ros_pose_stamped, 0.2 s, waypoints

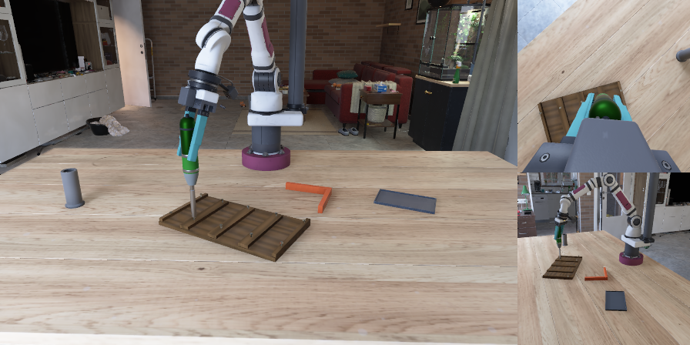R 475 -164 180, 21 -25 -95, -75 -66 0, 36. Camera 1231 17 410, -94 -3 -34, -3 100 0
pose: {position: {x: 0.4749, y: -0.1643, z: 0.1796}, orientation: {x: 0.899, y: -0.407, z: 0.150, w: 0.069}}
gripper: {position: 0.0355}

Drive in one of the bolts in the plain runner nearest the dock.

pose: {position: {x: 0.4751, y: -0.1640, z: 0.1738}, orientation: {x: 0.898, y: -0.407, z: 0.151, w: 0.069}}
gripper: {position: 0.0256}
